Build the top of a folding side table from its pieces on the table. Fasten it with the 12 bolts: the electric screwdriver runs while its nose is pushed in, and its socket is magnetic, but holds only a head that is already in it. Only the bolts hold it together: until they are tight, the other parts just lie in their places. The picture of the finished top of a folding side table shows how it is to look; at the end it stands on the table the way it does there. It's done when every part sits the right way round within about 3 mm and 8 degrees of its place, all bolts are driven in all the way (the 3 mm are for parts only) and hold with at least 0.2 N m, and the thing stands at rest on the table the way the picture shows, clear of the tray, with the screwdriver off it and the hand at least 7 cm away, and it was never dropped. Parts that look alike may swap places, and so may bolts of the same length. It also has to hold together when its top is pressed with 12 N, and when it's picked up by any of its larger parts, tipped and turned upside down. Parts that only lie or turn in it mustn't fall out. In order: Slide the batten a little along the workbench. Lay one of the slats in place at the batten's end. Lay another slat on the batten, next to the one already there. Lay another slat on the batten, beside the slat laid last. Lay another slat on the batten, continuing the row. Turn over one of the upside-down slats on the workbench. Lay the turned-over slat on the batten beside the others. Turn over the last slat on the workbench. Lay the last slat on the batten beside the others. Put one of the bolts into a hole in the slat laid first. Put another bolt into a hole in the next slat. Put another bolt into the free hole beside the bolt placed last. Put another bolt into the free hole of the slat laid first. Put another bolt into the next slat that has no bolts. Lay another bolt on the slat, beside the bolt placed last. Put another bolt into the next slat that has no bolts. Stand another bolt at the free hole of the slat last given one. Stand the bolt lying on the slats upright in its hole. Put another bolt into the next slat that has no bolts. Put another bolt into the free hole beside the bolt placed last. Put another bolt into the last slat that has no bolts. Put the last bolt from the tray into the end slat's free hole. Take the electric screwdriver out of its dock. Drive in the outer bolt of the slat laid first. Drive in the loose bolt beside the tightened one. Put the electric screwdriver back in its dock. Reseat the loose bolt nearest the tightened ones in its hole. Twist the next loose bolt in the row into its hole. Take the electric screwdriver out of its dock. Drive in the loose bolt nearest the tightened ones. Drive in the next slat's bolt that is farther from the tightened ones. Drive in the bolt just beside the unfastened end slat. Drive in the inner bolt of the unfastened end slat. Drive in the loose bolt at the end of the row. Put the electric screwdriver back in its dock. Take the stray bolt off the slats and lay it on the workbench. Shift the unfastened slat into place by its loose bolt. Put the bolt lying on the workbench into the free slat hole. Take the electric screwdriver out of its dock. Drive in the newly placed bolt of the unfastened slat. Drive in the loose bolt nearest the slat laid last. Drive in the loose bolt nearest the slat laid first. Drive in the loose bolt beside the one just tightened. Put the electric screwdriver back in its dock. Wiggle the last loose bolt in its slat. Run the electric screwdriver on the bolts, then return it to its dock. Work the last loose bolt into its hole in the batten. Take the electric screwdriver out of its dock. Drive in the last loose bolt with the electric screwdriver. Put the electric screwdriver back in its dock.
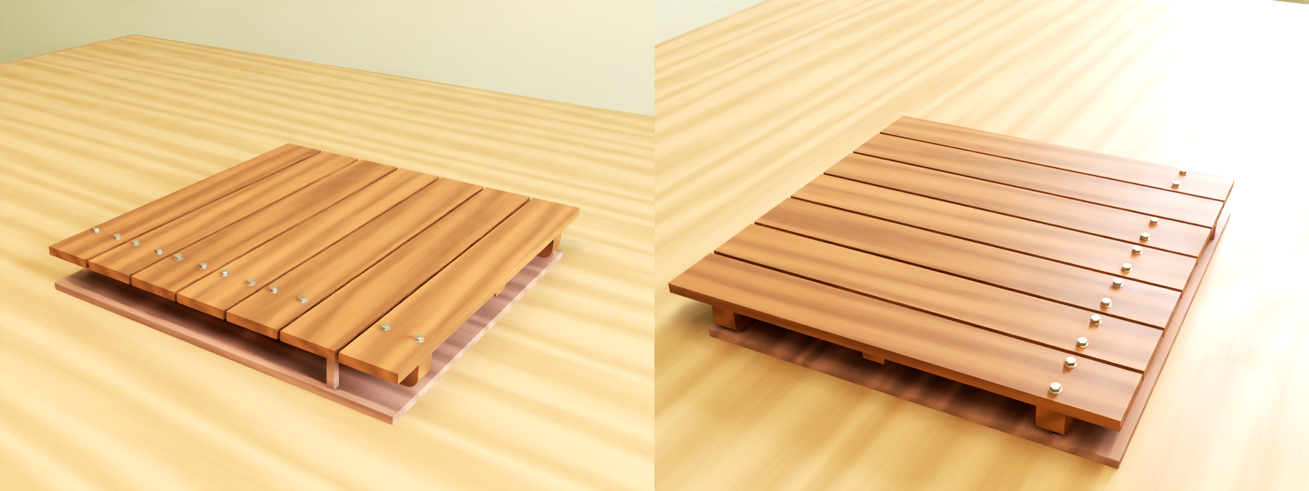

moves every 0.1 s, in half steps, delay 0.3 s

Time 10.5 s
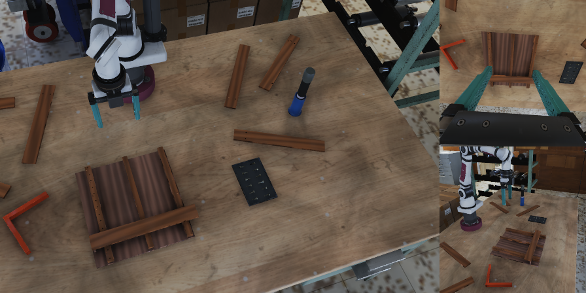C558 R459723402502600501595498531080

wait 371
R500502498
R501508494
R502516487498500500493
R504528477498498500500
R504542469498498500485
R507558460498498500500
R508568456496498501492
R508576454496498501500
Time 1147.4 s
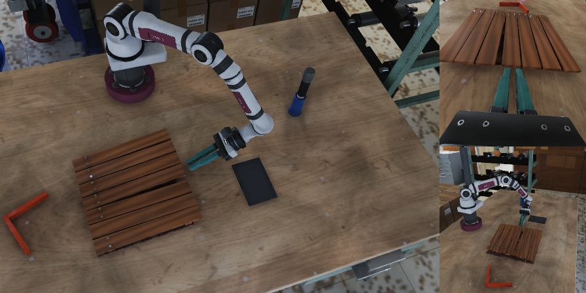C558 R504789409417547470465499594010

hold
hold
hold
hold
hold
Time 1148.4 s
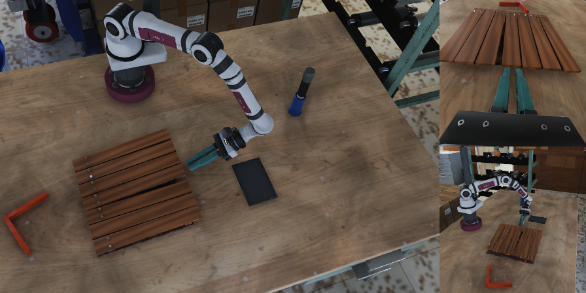C558 R504789409417547470465499594010

hold
hold
hold
hold
hold
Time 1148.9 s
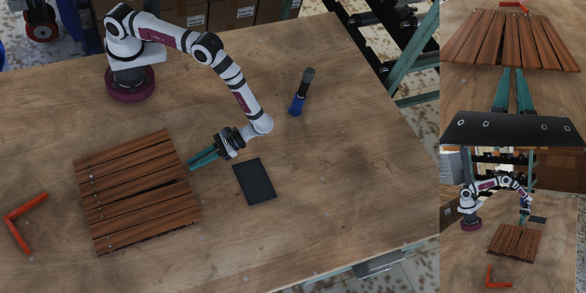C558 R504789409417547470465499594010

hold
hold
hold
hold
hold
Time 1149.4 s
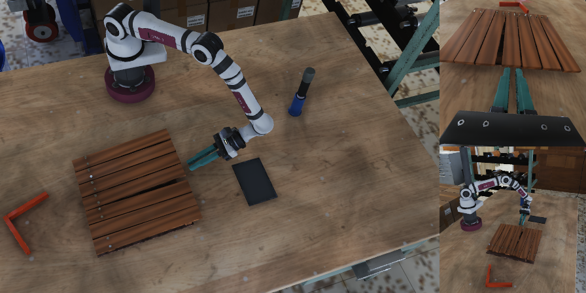C558 R504789409417547470465499594010

hold
hold
hold
hold
hold
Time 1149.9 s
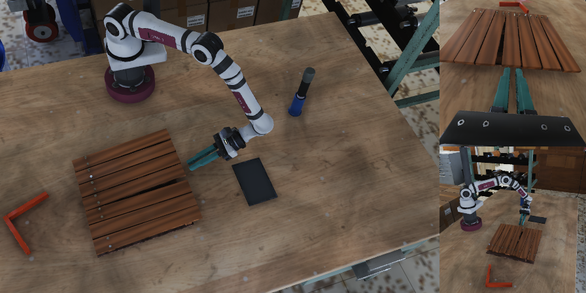C558 R504789409417547470465499594010

hold
hold
hold
hold
hold
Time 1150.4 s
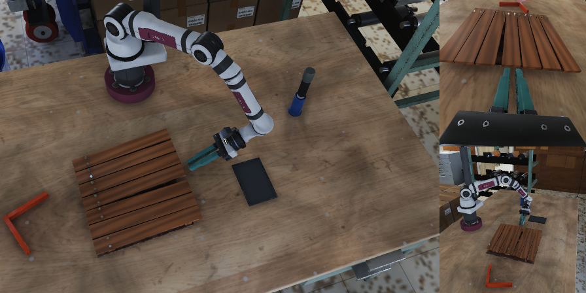C558 R504789409417547470465499594010

hold
hold
hold
hold
hold
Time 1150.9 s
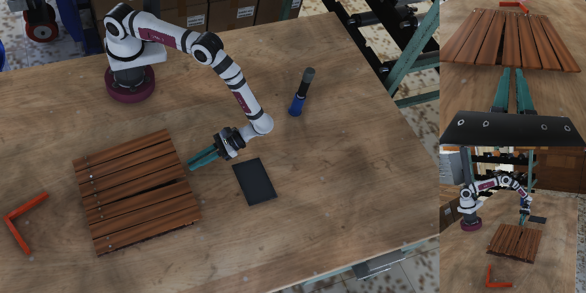C558 R504789409417547470465499594010

hold
hold
hold
hold
hold
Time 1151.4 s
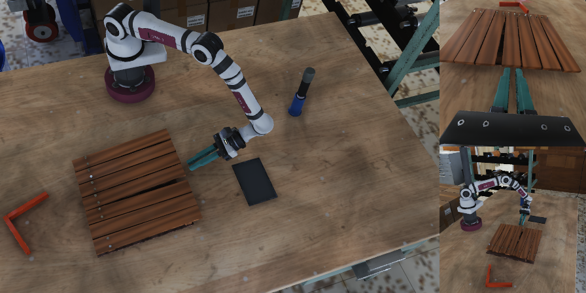C558 R504789409417547470465499594010

hold
hold
hold
hold
hold
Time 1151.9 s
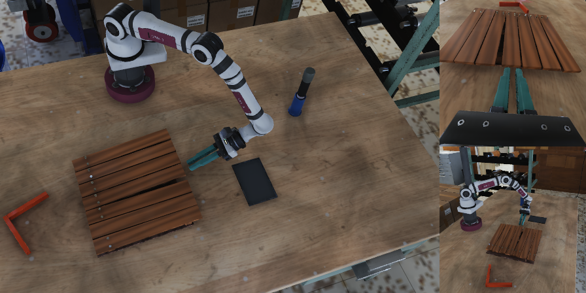C558 R504789409417547470465499594010

hold
hold
hold
hold
hold
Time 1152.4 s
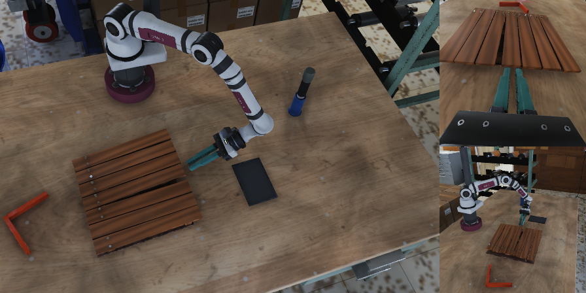C558 R504789409417547470465499594010

hold
hold
hold
hold
hold
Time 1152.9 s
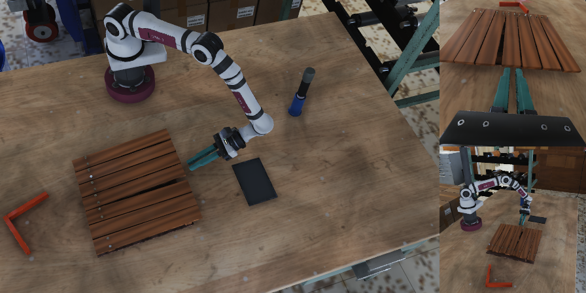C558 R504789409417547470465499594010

hold
hold
hold
hold
hold
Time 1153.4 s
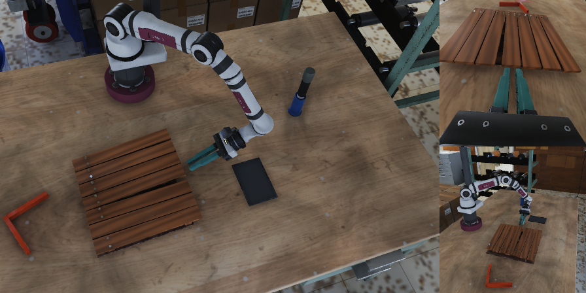C558 R504789409417547470465499594010

hold
hold
hold
hold
hold
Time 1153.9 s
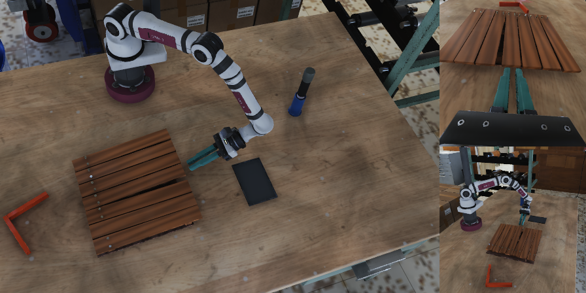C558 R504789409417547470465499594010

hold
hold
hold
hold
hold
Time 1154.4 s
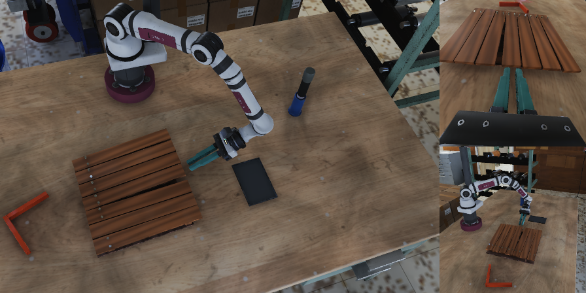C558 R504789409417547470465499594010

hold
hold
hold
hold
hold
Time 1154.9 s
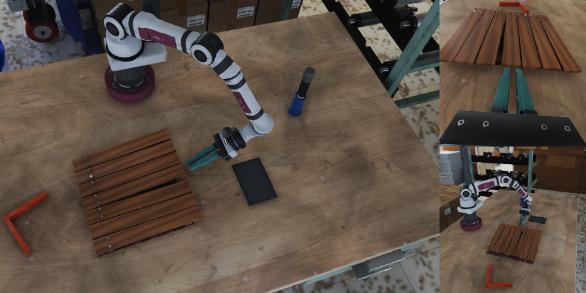C558 R504789409417547470465499594010

hold
hold
hold
hold
hold
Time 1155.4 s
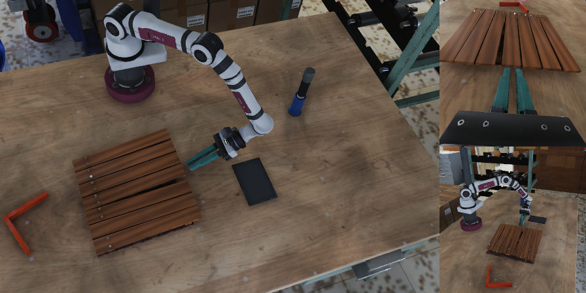C558 R504789409417547470465499594010

hold
hold
hold
hold
hold
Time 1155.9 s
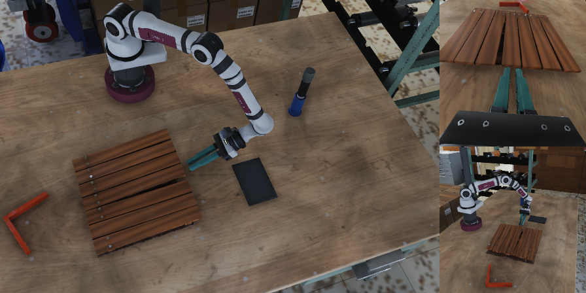C558 R504789409417547470465499594010

hold
hold
hold
hold
hold
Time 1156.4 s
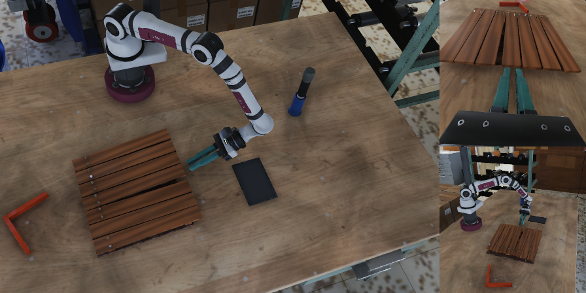C558 R504789409417547470465499594010

hold
hold
hold
hold
hold
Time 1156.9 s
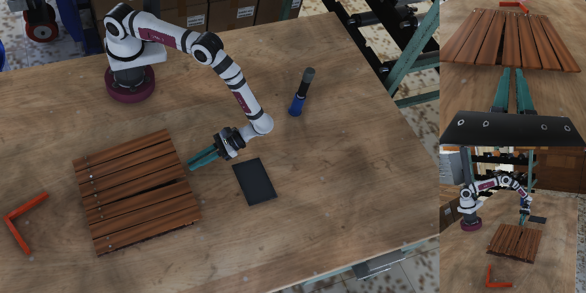C558 R504789409417547470465499594010

hold
hold
hold
hold
hold
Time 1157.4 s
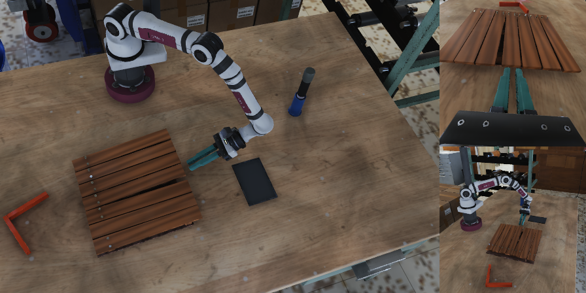C558 R504789409417547470465499594010

hold
hold
hold
hold
hold
